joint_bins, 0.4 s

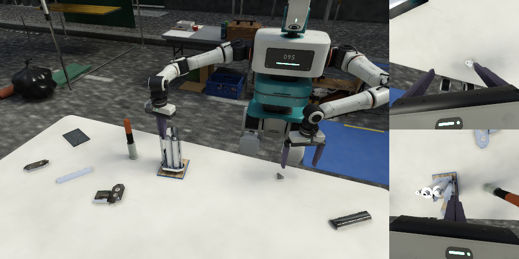R joints 65 62 -53 72 -105 100 18, 497 -498 173, 0 0 -100, -22 -98 0, 0. L joints 89 28 -105 99 -94 75 -90, 440 103 89, 0 0 -100, 32 -95 0, 126. Torso joints 375. Base. Camera 1382 -84 887, -78 -23 -58, -27 96 -2

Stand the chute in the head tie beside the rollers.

126 130 128 132 129 128 130 0 128 128 128 128 128 128 128 251 128 128 128 128
